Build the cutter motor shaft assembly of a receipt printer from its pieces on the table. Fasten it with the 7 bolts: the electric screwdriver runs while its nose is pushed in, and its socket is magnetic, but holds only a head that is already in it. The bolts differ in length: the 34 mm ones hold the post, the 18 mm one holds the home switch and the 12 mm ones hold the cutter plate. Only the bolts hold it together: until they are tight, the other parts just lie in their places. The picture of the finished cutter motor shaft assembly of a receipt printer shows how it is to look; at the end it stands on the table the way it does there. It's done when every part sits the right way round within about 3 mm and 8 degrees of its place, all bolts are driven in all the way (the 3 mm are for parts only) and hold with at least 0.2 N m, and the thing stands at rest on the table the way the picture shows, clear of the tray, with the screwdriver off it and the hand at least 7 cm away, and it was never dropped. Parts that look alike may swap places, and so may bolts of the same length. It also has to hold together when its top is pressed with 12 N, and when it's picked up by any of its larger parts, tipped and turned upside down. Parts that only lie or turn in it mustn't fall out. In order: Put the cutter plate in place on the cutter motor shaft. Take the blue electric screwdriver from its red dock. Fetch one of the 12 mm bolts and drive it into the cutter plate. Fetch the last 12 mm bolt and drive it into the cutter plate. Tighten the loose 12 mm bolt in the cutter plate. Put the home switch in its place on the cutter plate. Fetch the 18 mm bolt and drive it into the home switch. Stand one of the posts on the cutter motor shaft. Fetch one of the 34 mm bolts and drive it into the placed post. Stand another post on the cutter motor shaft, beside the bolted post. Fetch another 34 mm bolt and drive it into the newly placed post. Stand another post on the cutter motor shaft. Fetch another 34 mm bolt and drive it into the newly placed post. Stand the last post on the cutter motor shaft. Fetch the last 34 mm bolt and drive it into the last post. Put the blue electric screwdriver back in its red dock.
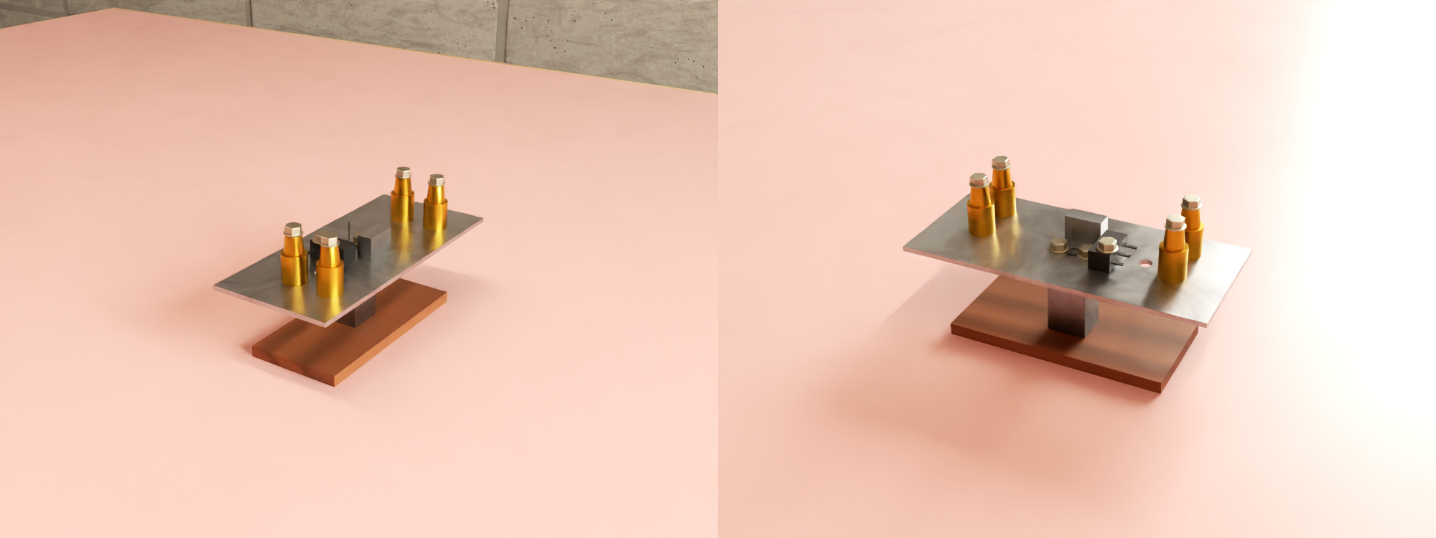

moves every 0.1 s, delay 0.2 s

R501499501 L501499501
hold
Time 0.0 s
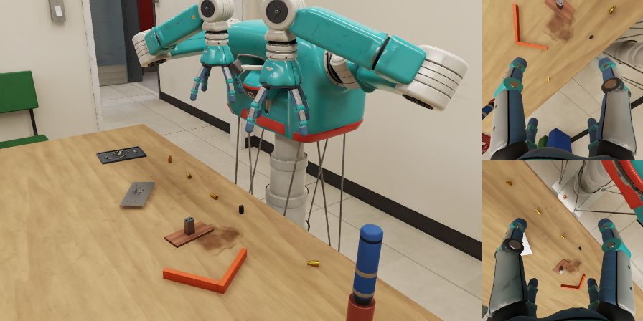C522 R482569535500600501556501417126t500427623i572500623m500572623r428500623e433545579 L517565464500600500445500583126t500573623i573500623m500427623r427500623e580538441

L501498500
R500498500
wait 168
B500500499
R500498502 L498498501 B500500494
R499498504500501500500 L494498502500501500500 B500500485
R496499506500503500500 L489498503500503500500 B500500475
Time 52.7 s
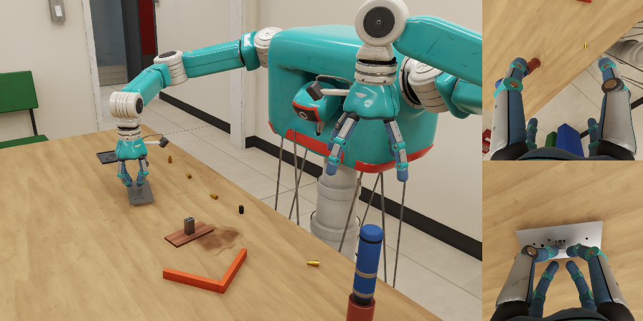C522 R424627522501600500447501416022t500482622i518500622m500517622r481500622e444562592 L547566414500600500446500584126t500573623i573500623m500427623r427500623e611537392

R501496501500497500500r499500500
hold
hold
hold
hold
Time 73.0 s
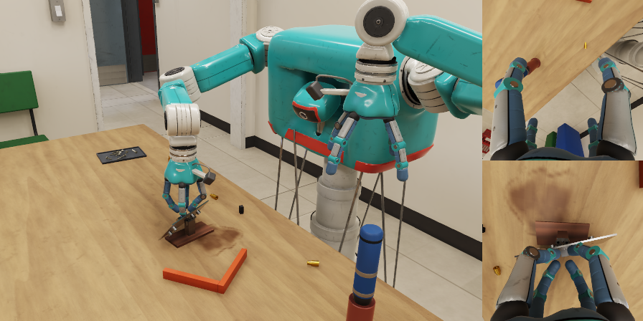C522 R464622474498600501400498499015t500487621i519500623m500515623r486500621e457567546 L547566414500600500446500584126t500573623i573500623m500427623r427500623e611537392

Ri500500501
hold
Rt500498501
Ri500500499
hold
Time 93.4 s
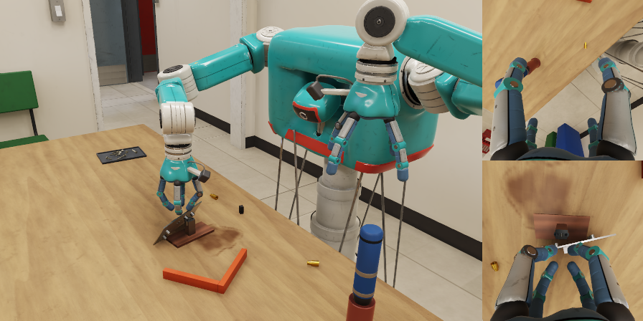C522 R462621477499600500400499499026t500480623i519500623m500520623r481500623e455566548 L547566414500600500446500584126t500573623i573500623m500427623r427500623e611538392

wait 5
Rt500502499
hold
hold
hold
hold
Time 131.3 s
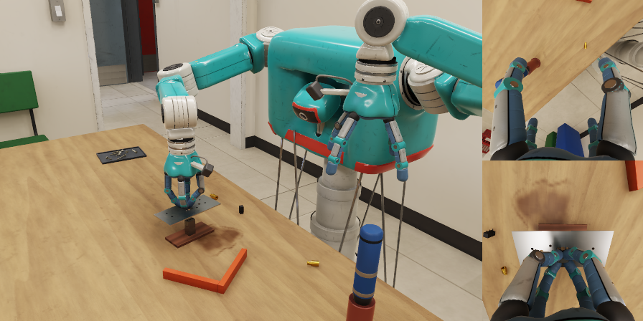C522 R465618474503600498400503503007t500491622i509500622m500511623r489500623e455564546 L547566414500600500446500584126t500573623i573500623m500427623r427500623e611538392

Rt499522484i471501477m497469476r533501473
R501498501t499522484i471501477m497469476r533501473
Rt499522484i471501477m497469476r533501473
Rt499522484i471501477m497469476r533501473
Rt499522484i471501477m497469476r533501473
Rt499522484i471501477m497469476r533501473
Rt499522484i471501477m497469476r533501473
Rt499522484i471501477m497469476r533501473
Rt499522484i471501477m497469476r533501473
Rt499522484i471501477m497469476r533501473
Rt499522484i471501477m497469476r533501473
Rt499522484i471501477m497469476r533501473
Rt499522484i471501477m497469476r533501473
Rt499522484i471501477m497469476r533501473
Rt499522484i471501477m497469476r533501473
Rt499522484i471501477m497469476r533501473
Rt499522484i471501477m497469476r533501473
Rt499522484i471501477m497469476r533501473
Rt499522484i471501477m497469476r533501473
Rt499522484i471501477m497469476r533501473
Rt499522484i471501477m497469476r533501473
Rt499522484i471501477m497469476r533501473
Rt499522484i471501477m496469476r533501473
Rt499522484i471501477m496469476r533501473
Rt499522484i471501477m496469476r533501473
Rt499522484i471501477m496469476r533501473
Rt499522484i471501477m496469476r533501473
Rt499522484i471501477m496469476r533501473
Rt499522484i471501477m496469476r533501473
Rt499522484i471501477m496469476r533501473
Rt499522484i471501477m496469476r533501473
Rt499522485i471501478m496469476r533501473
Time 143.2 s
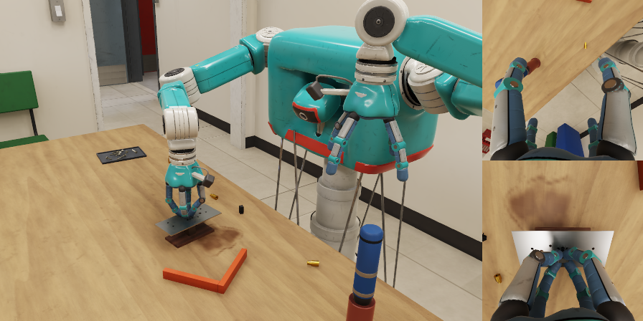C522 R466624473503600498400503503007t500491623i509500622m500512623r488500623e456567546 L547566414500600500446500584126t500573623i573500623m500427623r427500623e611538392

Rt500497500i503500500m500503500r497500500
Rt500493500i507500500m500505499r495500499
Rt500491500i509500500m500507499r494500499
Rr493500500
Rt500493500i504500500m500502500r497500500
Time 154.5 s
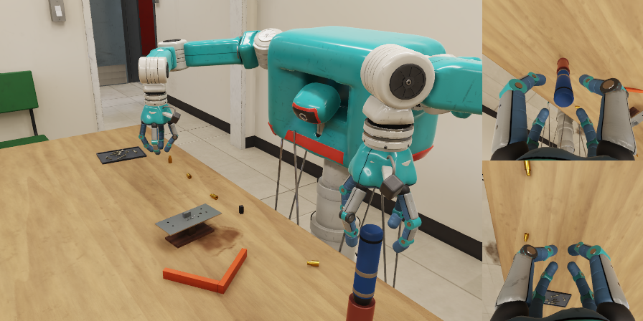C522 R441606532501600500400501503026t500480623i520500623m500520623r480500623e445554604 L543580382500600500416500445069t500541623i541500623m500459623r459500623e613536393

L499525499
L500521499
L501515500
L501510501
L501505501
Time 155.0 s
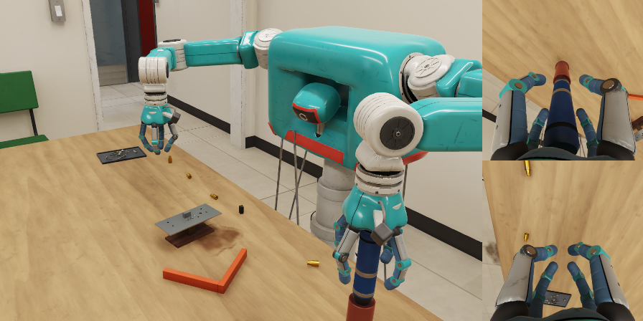C522 R441606532501600500400501503026t500480623i520500623m500520623r480500623e445554604 L542595382500600501416501445069t500541623i541500623m500459623r459500623e614542392

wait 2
Lt500496500i496500500m500504500r504500500
Lt500488500i488500500m500512500r512500500
Lt500488500i488500500m500512500r512500500
Lt500488500i488500500m500513500r513500500
Lt500487500i487500500m500513500r513500500
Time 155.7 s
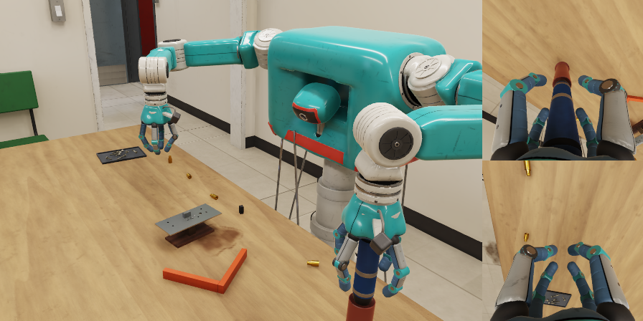C522 R441606532501600500400501503026t500480623i520500623m500520623r480500623e445554604 L542597382500600500416500445063t500538623i538500623m500462623r462500623e614543392

Lt500487500i487500500m500513500r513500500
Lt500487500i487500500m500513500r513500500
Lt500495499i493500498m500506498r506500498
L501499500t500486492i480500488m500523487r521500488
Lt500476482i466500473m500537471r535500472
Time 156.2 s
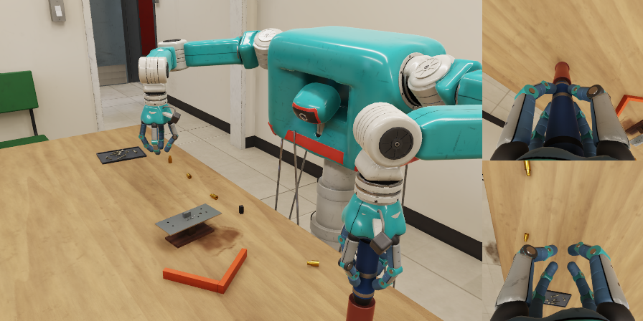C522 R441606532501600500400501503026t500480623i520500623m500520623r480500623e445554604 L542597382500600500416500445028t500519624i521500624m500478625r479500624e614543392

Lt500471477i461500466m500542464r540500465
hold
Li463500468
Lt500473480i463500469
hold
hold
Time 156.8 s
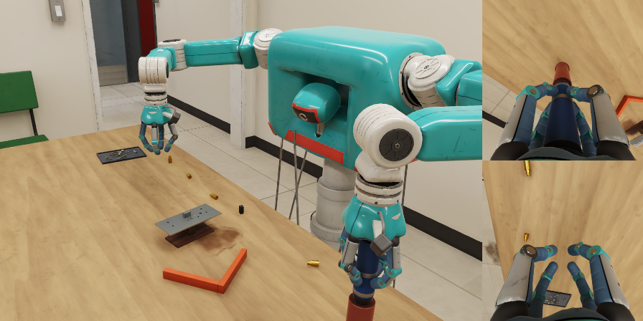C522 R441606532501600500400501503026t500480623i520500623m500520623r480500623e445554604 L542598382500600500416500445024t500517622i518500622m500479623r481500622e614543392

hold
Lm500541464
hold
hold
Lm500541465
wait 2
Li463499469
Li463499469m499541464
Li463499469m499541464r540499466
Li463499469m499541464r540499466
Li463499470m499541465r540499466
Li463499470m499541465r540499466
Li463499469m499541464r540499466
Li463499470m499541464r540499466
Li463499470m499541464r540499466
Li463499470m499541465r540499466
Li463499470m499541464r540499466
Li463499470m499541464r540499466
Li463499470m499541464r540499466
Li463499470m499541464r540499466
Li463499470m499541464r540499466
Li463499470m499541464r540499466
Li463499470m499541464r540499466
Li463499470m499541464r540499466
Li464499470m499541464r540499466
Li464499470m499541464r540499466
Li464498470m498541464r540499466
Li464498470m498541464r540499465
Li464498470m498541464r540499465
Rt500497502i505500502m500503502r495500502 Li464498471m498541464r540498466
Rt500483505i525500505m500517505r479500505 Li464498471m498541464r540498466
Rt500464505i548500501m500536505r453500502 Li464498471m498541464r540498466
Rt500455500i564500489m500546500r439500491 Li464498471m498541464r540498466
Rt500465496m500539496r448500486 Li464498471m498541464r540498466
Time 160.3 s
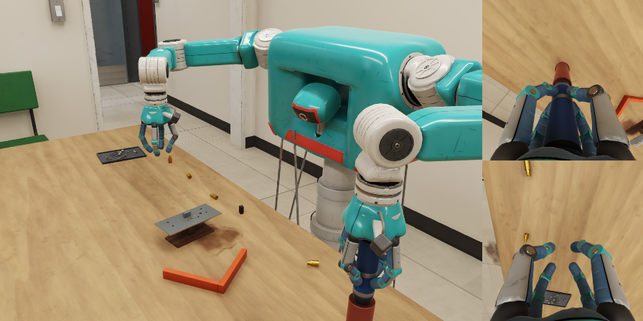C522 R441606532501600500400501503043t500471626i532500626m500528626r470500626e445554604 L542598382500600500416500445024t500517622i518500622m500479623r481500622e614543392

Rt500478494r468500486 Li464498471m498541464r540498466
Li464498471m498541464r540498466
Ri510500492m500504498r490500492 Li464498471m498541464r540498466
Rt500499500r492500493 Lt499473481i464498471m498541464r540498465
Ri507500495 Li464498471m498541464r540498465
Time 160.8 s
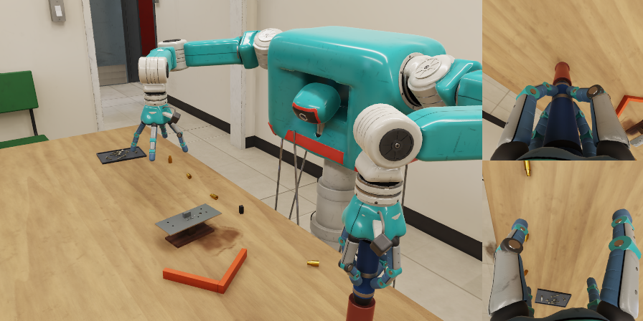C522 R441606532501600500400501503126t500428623i589500615m500572624r411500614e445554604 L542598382500600500416500445024t500517622i518500622m500479623r481500622e614543392

Li464498471m498541463r540498465
Rr499500499 Li464498471m498541463r540498465
Li464498471m498541463r540498465
Rr500500501 Li464498471m498541463r540498465
Li464498471m498541463r540498465
Rr499500500 Lt499474481i464498471m498541463r540498465
Li464498471m498541463r540498465
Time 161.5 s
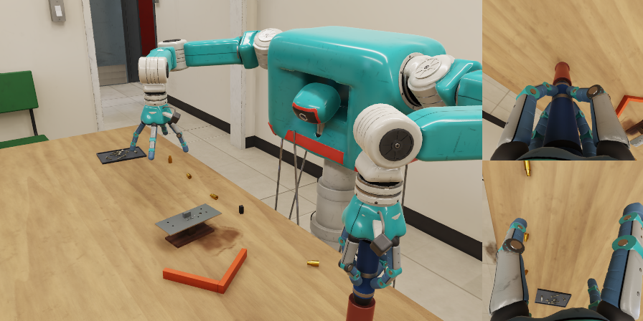C522 R441606532501600500400501503126t500427623i596500608m500573623r404500608e445554604 L542598382500600500416500445024t500517622i518500622m500479623r481500622e614543392

R500498501500499500500t500503500m500497500 L501496501i464498471m498541463r540498464
R497500505500494500500t500512500m500488500 L501489501i464498471m498541463r540498464
R492501511500488500500m500488500 L500480501i464498471m498541463r540498464
R485503518500479500500t500510499m500489499 L500466501i464498472m498541463r540498465
R479504524500470500500t500507499m500489499 L500454500499500500500i464498472m498541463r540498465
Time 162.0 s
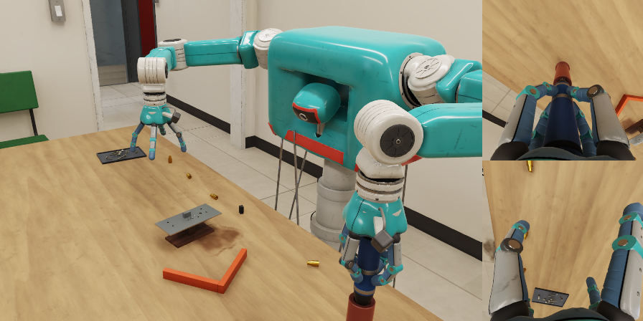C522 R440607533501600500400501497118t500434624i596500608m500565624r404500609e445554605 L542595382500600501416500445024t500517622i518500622m500479623r481500622e614542392

R476505528499465500500t500506500m500489500 L500448501i464498472m498541463r540498465
R476506529500463500500t500505500m500487500 L500448503t499474481i464498471m498541463r540498464
R476506529500462500500t500506500m500487499 L494454509501500500500i464498472m498541463r540498465
R476506530500461500500t500507500m500488496e507492517 L485461517503500500500t499474481i464498472m498541463r540498464e480489498
R475506531500461500500t500508500m500488492 L476474527505500500500t499474481i464498472m498541463r540498464e474489498
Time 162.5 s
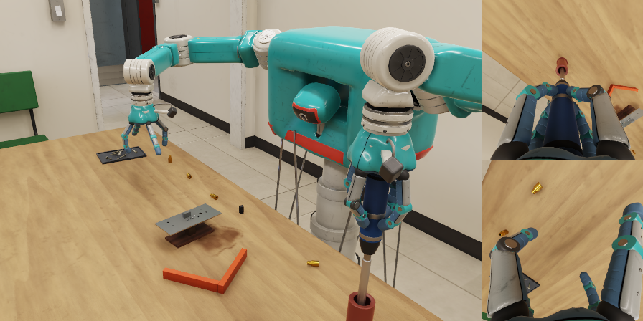C522 R428611547501600500419501441090t500445623i596500608m500549623r404500609e448552615 L542571382500600500416500445024t500517622i518500622m500479623r481500622e612536393

R476506530500462501500t500508500m500487489 L470486534505500500500i464498472m498541463r540498464e470491498
R476507530500462501500t500508498m500488491 L468494538506500499500i464498472m498541463r540498464
R476507531500462500500t500508496m500489495 L468496539506500500500i464498472m498541463r540498464e467496500
R476507530500462500500t500510493m500489499 L468498539506500500500t499474482i464498472m498541463r540498464e469494502
R476506530500462500500t500512490m500488500 L467497540506500500500t499474482i464498472m498541463r540498464
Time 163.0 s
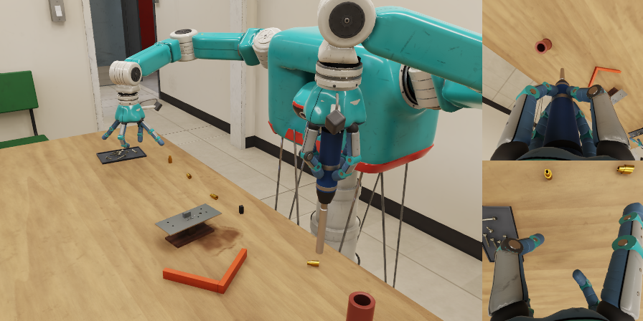C522 R414615563501600500478501402059t500457622i596500608m500530612r404500609e452549624 L527563399501600509416506446024t500517622i518500622m500480623r481500622e597532392

R476505531500462500500t500512492m500488500 L467497539506500500500t499474482i464498472m498541463r540498464
R476505532500462501500t500509495m500489500 L466497539506500500500t499474482i464498472m498541463r540498464
R476505531500462501500t500507498m500494500 L466496539506500501500i464497472m498541462r540498464
R477507528500463500500t500505499m500495499 L467495538506500501500i464497472m498541462r540498464
R480509524500467500500t500505499 L468496538506500500500t499474482i464497472m498541463r540498464
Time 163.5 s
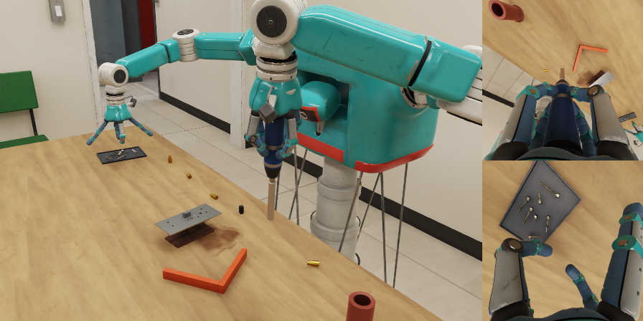C522 R401619580501600501547500412028t500473612i596500608m500514612r404500609e454550627 L508563421501598520416512447024t500517622i518500622m500480623r481500622e577531394

R484509521500472501500t500509500 L468497539506500500500t499474482i464497473m498541463r540498464
R489509515500481501500t500507500m500498499 L469497539506500500500t499474482i464497473m498541463r540498464
R495509509500490501500t500507496i497500502m500488492r501500501 L469495538506500500500t499474482i464497473m498541463r540498464
R499506504t500512490i495500504m500480483r503500503 L468496538507500500500t499474482i464497472m498541463r540498464
R500501501500499500500t500515487i495500504m500478478r506500505 L468496539506500501500t499474482i464497472m498541463r540498464
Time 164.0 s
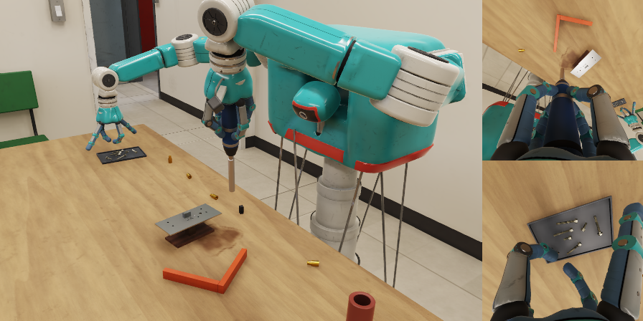C522 R392625591500600500583500445014t500483611i596500608m500510611r404500609e453553625 L490562442502595531416519448024t500517622i518500622m500480623r481500622e557533402

Rt500511493i495500504m500487489r507500505 L469496540506500501500t499474482i464497472m498541462r540498464
Rt500506498i495500504m500494496r506500505 L470495539506500500500t499474482i464497472m498541462r540498464
Rt500504500i495500504m500496498r505500504 L470497538506500500500t499474482i464497472m498541462r540498464
Rt500499505i506500495m500511507r493500494 L469497537506500501500t499474482i464497472m498541462r540498464
Rm500511507r494500495 L472498533505500500500t499474482i464497472m498541462r540498464
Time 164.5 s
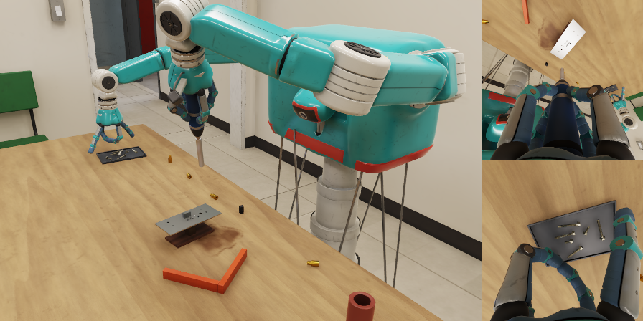C522 R392626591500600500585500447000t500490606i589500614m500500604r411500615e453555625 L472561464502591542416525451024t500517622i518500622m500480622r481500622e538533417

Rr495500496 L477497527504500500500t499474482i464497472m498541462r540498464
L484497520503499501500t499474482i464497472m498541462r540498464
Rr497500497 L491497512t499474482i464497472m498541462r540498464
Rr497500497 L496498505t499474482i464497472m498541462r540498464
Rr497500497 L499498502t499474482i464497472m498541462r540498463
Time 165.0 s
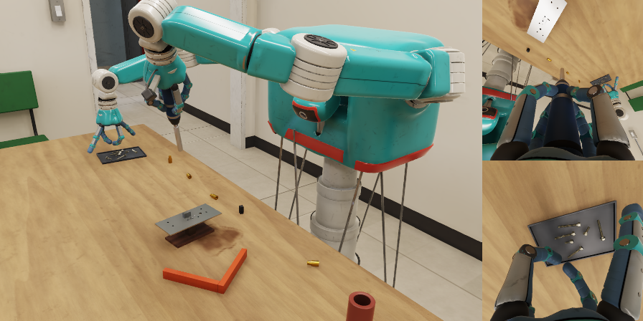C522 R392626591500600500585500447008t500489611i596500609m500510611r407500612e453554625 L459561479502587550417529453024t500517622i518500622m500480622r481500622e527532434

Rr498500498 Lt499474482i464497473m498541462r540498464
Rr496500496 Lt499474482i464497473m498541462r540498464
Lt499474482i464497473m498541462r540498464
Lt499474482i464497473m498541462r540498464
Lt499474482i464497473m498541462r540498464
Lt499475482i464497473m498541462r540498464
Lt499475482i464497473m498541462r540498464
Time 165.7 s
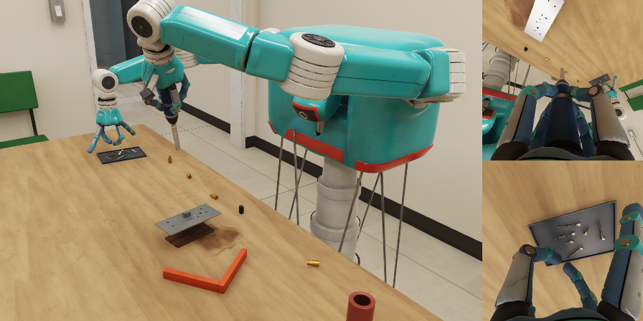C522 R392626591500600500585500447008t500489611i596500609m500510611r408500612e453554625 L459561479501587549417528453024t500517622i518500622m500480622r481500622e526532436

Lt499475482i464497473m498541462r540498464
Li464497473m498541462r540498464
Lt499475483i464497473m498541462r540498464
Lt499475483i464497473m498541462r540498464
Lt499475483i464497473m498541462r540498464
Lt499475483i464497473m498541462r540498464
Lt499475483i464497473m498541462r540498464
Lt499475483i465497473m498541462r540498464
Lt499475483i465497473m498541462r540497464
Lt499475483i465497473m498541462r540497464
Lt499475483i465497473m498541462r540497464
Lt499475483i465497473m498541462r540497464
Lt499475483i465497473m498541462r540497464
Lt499475483i465497473m498541462r540497464
Lt499475483i465497473m498541462r540497464
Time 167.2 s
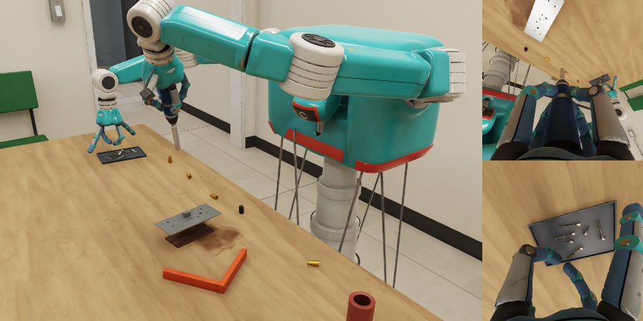C522 R392626591500600500585500447008t500489611i596500609m500510611r408500612e453554625 L459561479501587549417528453024t500517622i518500622m500480622r481500622e526532436

Lt499475483i465497473m498541462r540497464
Lt499475483i465497473m498541462r540497464
Lt499475483i465497473m498541462r540497464
Lt499475483i465497473m498541462r540497464
Lt499475483i465497473m498541462r540497464
Lt499475483i465497473m498541462r540497464
Lt499475483i465497473m498541462r540497464
Lt499475483i465497473m497541461r540497463
Lt499475483i465497473m497541461r540497463
Lt499475483i465497473m497541461r540497463
Lt499475483i465497473m497541462r540497464
Lt499475483i465497473m498541462r540497464
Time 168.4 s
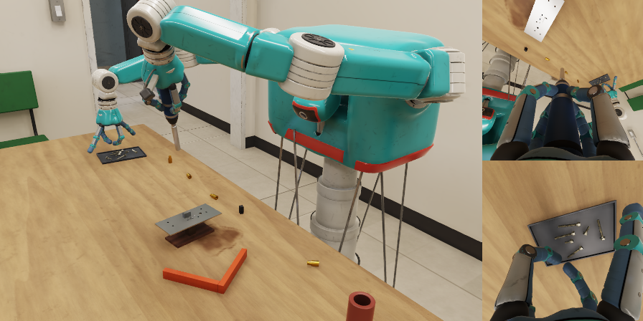C522 R392626591500600500585500447008t500489611i596500609m500510611r408500612e453554625 L459561479502587549417528453024t500517622i519500622m500480622r481500622e526532436

Lt499475483i465497473m498541462r540497464
Lt499475483i465497473m498541462r540497464
Lt499475483i465497473m498541461r540497463
Lt499475483i465497473m498541461r540497463
Lt499475483i465497473m498541461r540497463
Lt499475483i465497473m498541461r540497463
Lt499475483i465497473m498541461r540497463
Lt499475483i465497473m498541461r540497463
Lt499475483i465497473m498541461r540497463
Lt499475483i465497473m498541461r540497463
Lt499475483i465497473m498541461r540497463
Lt499475483i465497473m498541461r540497463
Lt499475483i465497473m498541461r540497463
Lt499475483i465497473m498541461r540497463
Lt499475483i465497473m498541461r540497463
Lt499475483i465497473m498541461r540497463
Lt499475483i465497473m498541461r540497463
Lt499475483i465497473m498541461r540497463
Lt499475483i465497473m498541461r540497463
Lt499475483i465497473m498541461r540497463
Lt499475483i465496473m498541461r540497463
Lt499475483i465496473m498541461r540497463
Lt499475483i465496473m498541461r540497463
Lt499475483i465496473m498541461r540497463
Lt499475483i465496473m498541461r540497463
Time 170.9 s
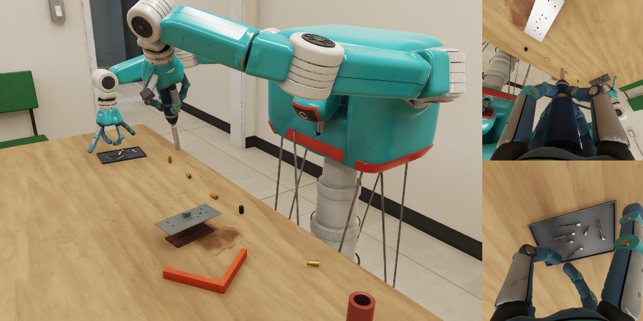C522 R392626591500600500585500447008t500489611i596500609m500510611r408500612e453554625 L459561479502587549417528453024t500517622i519500622m500480622r481500622e526532436

Lt499475483i465496473m498541461r540497463
R501498501500504500500 Lt499475483i465496473m498541461r540497463
R502498502500510500500 Lt499475483i465496473m498541461r540497463
R503498504500518500500 Lt499475483i465496473m498541461r540497463
R504497507500528500500 Lt499475483i465496473m498541461r540497463
R505497508500534500500 Li465496473m498541461r540497463
R505496508500537500500 Li465496473m498541461r540497463
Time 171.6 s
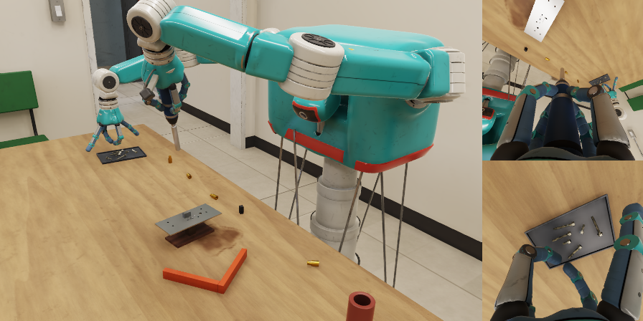C522 R392626592501600501572500430008t500489611i596500609m500510611r408500612e454554626 L459561479502587549417528453024t500517622i519500622m500480622r481500622e526532436

R505496508500538500500e503493506 Lt499475484i465496474m498541461r540497464
R505497508500538500500 Lt499475484i465496474m498541461r540497464
R505497509500539500500 Lt499475484i465496474m498541461r540497464
R506497509500539500500 Lt499475483i465496473m498541461r540497463
R505496508500538500500 Lt499475483i465496473m498541461r540497463
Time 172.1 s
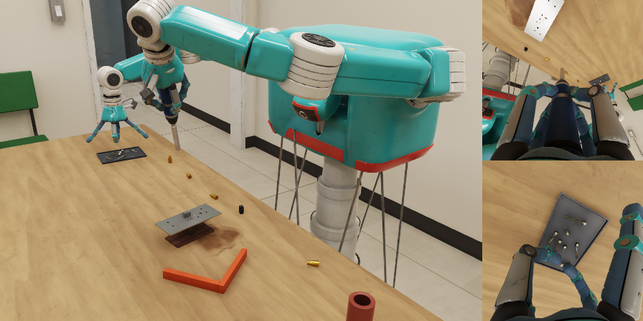C522 R394625596501600500509500400008t500489611i596500609m500511611r408500612e456552629 L459561479501587550417528453024t500517622i519500622m500480622r481500622e526532436

R505496509500538500500 Li465496474m498541461r540497464
R505497509500539500500 Lt499475484i465496474m498541461r540497464
R505497509500539500500 Lt499475484i465496474m498541461r540497464
R506497508500538500500 Li465496474m498541461r540497464
R506497508500538500500e504492505 Li465496474m498541461r540497464
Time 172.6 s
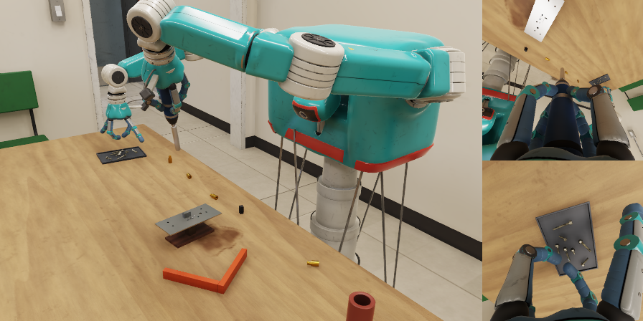C522 R397624601501600500440501420008t500489611i596500609m500511611r408500612e458549633 L459561479502587549417528453024t500517622i519500622m500480622r481500622e526532436

R505498508500536500500 Lt499475483i465496473m498541460r540497463
R505501507500531500500 Lt499475483i465496473m498541460r540497463
R504505505500522500500 Li465496474m498541461r540497464
R502505504500514500500 Li465496474m498541461r540497464
R502504503500507500500 Lt499475484i465496474m498541461r540497464
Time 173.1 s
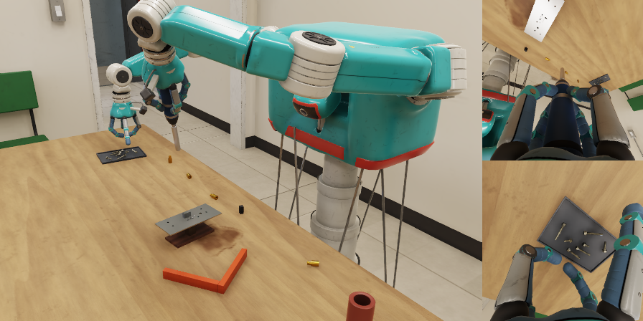C522 R399625605501600500404501472008t500489611i596500609m500511611r408500612e461547636 L459561479502587549417528453024t500517622i519500622m500480622r481500622e526531435

Lt499475484i465496474m498541461r540497464
R501499500 Li465496474m498541461r540497464
Li465496474m498541461r540497464
Li465496474m498541461r540497464
Li465496474m498541461r540497464
Li465496474m498541461r540497464
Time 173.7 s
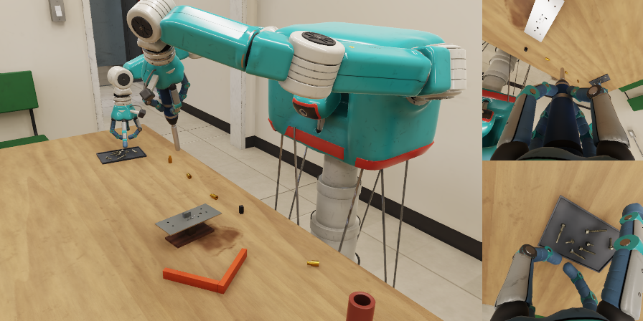C522 R399627606501600500402501481008t500489611i596500609m500511611r408500612e461548636 L459561479501587549417528453024t500517622i519500622m500480622r481500622e526531435

Li465496474m498541461r540497464
Li465496474m498541461r540497464
Li465496474m498541461r540497464
Li465496474m498541461r540497464
Li465496474m498541461r540497464
Li465496474m498541461r540497464
Li465496474m498541461r540497464
Li465496474m498541461r540497464
Li465496474m498541461r540497464
Li465496474m498541461r540497464
Li465496474m498541461r540497464
Li465496474m498541461r540497464
Li465496474m498541461r540497464
Li465496474m498541461r540497464
Li465496474m498541461r540497464
Li465496474m498541461r540497464
Li465496474m498541461r540497464
Li465496474m498541461r540497464
Li465496474m498541461r540497464
Li465496474m498541461r540497464
Li465496474m498541461r540497464
Li465496474m498541461r540497464
Li465496474m498541461r540497464
Li465496474m498541461r540497464
Li465496474m498541461r540497464
Li465496474m498541461r540497464
Li465496474m498541461r540497464
Li465496474m498541461r540497464
Li465496474m498541461r540497464
Li465496474m498541461r540497464
Li465496474m498541461r540497464
Li465496474m498541461r540497464
Li465496474m498541461r540497464
Li465496474m498541461r540497464
Li465496474m498541461r540497464
Li465496474m498541461r540497464
Li465496474m498541461r540497464
Li465496474m498541461r540497464
Li465496474m498541461r540497464
Li465496474m498541461r540497464
Li465496474m498541461r540497464
Li465496474m498541461r540497464
Li465496474m498541461r540497464
Li465496474m498541461r540497464
Li465496474m498541461r540497464
Li465496474m498541461r540497464
Li465496474m498541461r540497464
Li465496474m498541461r540497464
Li465496474m497541461r540497464
R501497501500505500500 Li465496474m497541461r540497464
R502496500500511500500 Li465496474m497541461r540497464
R503495500500519500500 Li465496474m497541461r540497464
R504494500500528500500 Li465496474m497541461r540497464
R505493500500533500500 Li465496474m497541461r540497464
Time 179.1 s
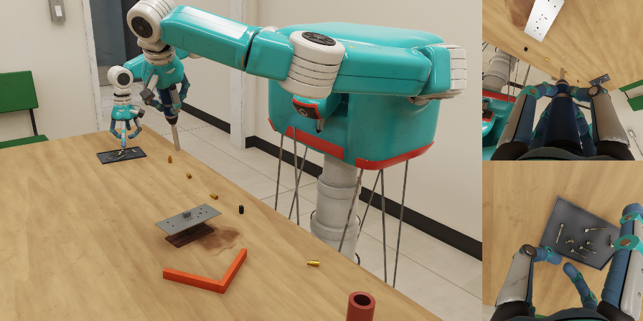C522 R400626606501600500401501489008t500489611i596500609m500511611r408500612e461547636 L459561479502587549417528453024t500517622i519500622m500480622r481500622e526531435

R505494500500535500500 Li465496474m497541461r540497464
R505496499499532500500 Li465496474m497541461r540497464
R504498499499527500500 Li465496474m497541461r540497464
R503501500500520500500 Li465496474m497541461r540497464
R502503500500512500500 Li465496474m497541461r540497464
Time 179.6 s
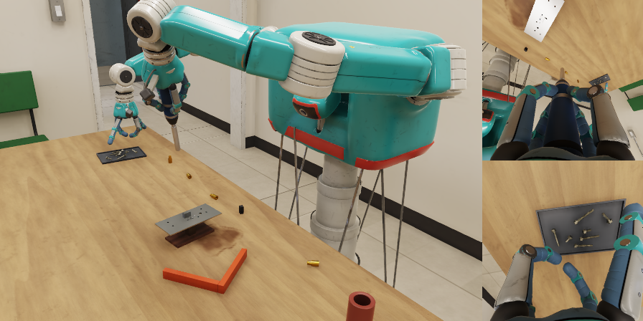C522 R402624606501600499411501545008t500489611i596500609m500511611r408500612e462545638 L459561479502587549417528453024t500517622i519500622m500480622r481500622e526531435

R502503500500505500500 Li465496474m497541461r540497464
Li465496474m497541461r540497464
Li465496474m497541461r540497464
Li465496474m497541461r540497464
Li465496474m497541461r540497464
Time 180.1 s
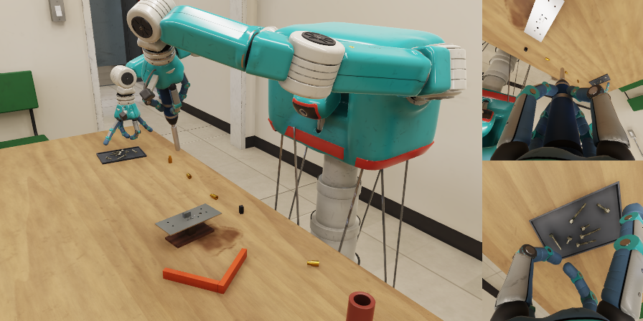C522 R403626606501600499422502563008t500489611i596500609m500511611r408500612e462546638 L459561479501587549417528453024t500517622i519500622m500480622r481500622e526531435

Li465496474m497541461r540497464
Li465496474m497541461r540497464
Li465496474m497541461r540497464
Li465496474m497541461r540497464
Li465496474m497541461r540497464
Li465496474m497541461r540497464
Li465496474m497541461r540497464
Li465496474m497541461r540497464
Lt499475483i465496474m497541460r540497464
Lt499475483i465496474m497541460r540497464
Lt499475484i465496474m497541461r540497464
Lt499475484i465496474m497541461r540497464
Lt499475484i465496474m497541461r540497464
Lt499475483i465496474m497541460r540497464
Lt499475483i465496474m497541460r540497464
Lt499475483i465496474m497541460r540497464
Lt499475484i465496474m497541461r540497464
Lt499475484i465496474m497541461r540497464
Lt499475483i465496474m497541460r540497464
Lt499475483i465496474m497541460r540497464
Lt499475483i465496474m497541460r540497464
Lt499475483i465496474m497541460r540497464
Lt499475483i465496474m497541460r540497464
Lt499475483i465496474m497541460r540497464
Lt499475483i465496474m497541460r540497464
Lt499475484i465496474m497541460r540497464
Lt499475484i465496474m497541460r540497464
Lt499475483i465496474m497541460r540497464
Lt499475483i465496474m497541460r540497464
Lt499475483i465496474m497541460r540497464
Lt499475483i465496474m497541460r540497464
Lt499475484i465496474m497541460r540497464
Lt499475484i465496474m497541460r540497464
Lt499475483i465496474m497541460r540497464
R500500500t500499500m500501500 Lt499475483i465496474m497541460r540497464
R498507497500503500500 Lt499475483i465496474m497541460r540497464
R497515495500505501500 Lt499475484i465496474m497541460r540497464
R496520494501506501500 Lt499475484i465496474m497541460r540497464
R497521495501506500500 Lt499475483i465496474m497541460r540497464
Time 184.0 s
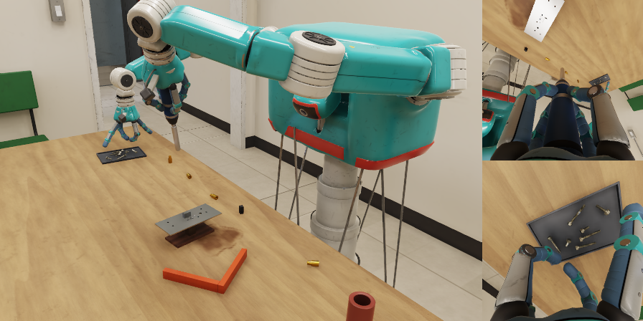C522 R402629604501600499424502565010t500488611i596500609m500511611r408500612e462547637 L459561479501587549417528453024t500517622i519500622m500480622r481500622e526531435

R498515497 Lt499475483i465496474m497541460r540497464
R500509500 Lt499475483i465496474m497541460r540497464
R501503500 Lt499475484i465496474m497541460r540497464
R501500500 Lt499475484i465496474m497541460r540497464
Lt499475483i465496474m497541460r540497464
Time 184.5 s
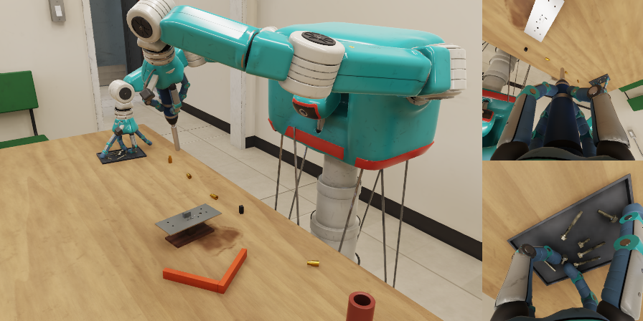C522 R401638603501600500428501569010t500488611i596500609m500511611r408500612e459554634 L459561479501587549417528453024t500517622i519500622m500480622r481500622e526531435

R501499501 Lt499475483i465496474m497541460r540497464
Lt499475483i465496474m497541460r540497464
Lt499475484i465496474m497541460r540497464
Lt499475484i465496474m497541460r540497464
Rm500501501 Lt499475484i465496474m497541460r540497464
Rt500500501 Lt499475483i465496474m497541460r540497464
Lt499475483i465496474m497541460r540497464
Lt499475483i465496474m497541460r540497464
L501497501t499475484i465496474m497541460r540497464
Rm500502501 Lt499475484i465496474m497541460r540497464
Lt499475483i465496474m497541460r540497464
Lt499475483i465496474m497541460r540497464
Lt499475483i465496474m497541460r540497464
Lt499475484i465496474m497541460r540497464
Rt500505500m500496500 Lt499475484i465496474m497541460r540497464
Rm500495500 Lt499475483i465496474m497541460r540497464
Rt500505500 Lt499475483i465496474m497541460r540497464
Rt500505500m500495500 Lt499475483i465496474m497541460r540497464
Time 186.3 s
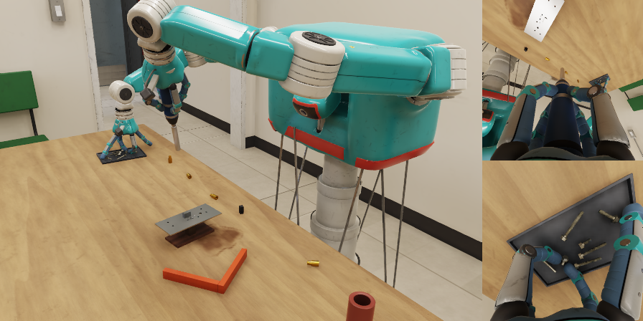C522 R401638603501600500428501569009t500489611i596500609m500512611r408500612e459555634 L459561480501587549417528453024t500517622i519500622m500480622r481500622e526531435

Rt500504500m500495500 Lt499475483i465496474m497541460r540497464
Rt500501499m500498498 Lt499475483i465496474m497541460r540497464
R501500500t500502497i497500502m500495495r498500498 Lt499475483i465496474m497541460r540497464
Ri496500504r499500500 Lt499475483i465496474m497541460r540497464
Rt500504498i495500504m500494497r501500501 Lt499475483i465496474m497541460r540497464
